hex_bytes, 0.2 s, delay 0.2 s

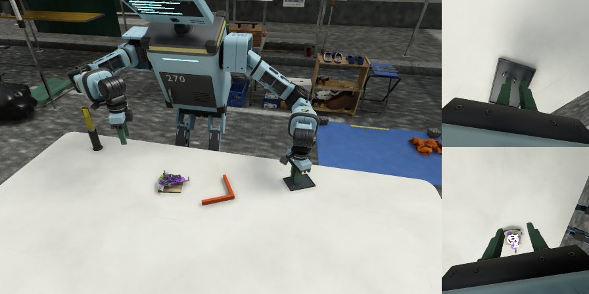R -376 595 887, 0 100 0, -10 0 99, 48. L 307 793 865, 1 100 1, -32 0 95, 18. Base. Camera 818, 0 59 81, 100 1 0

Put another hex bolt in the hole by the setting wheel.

80080080080080080090382A7FF7E07F47D5800D60800800800
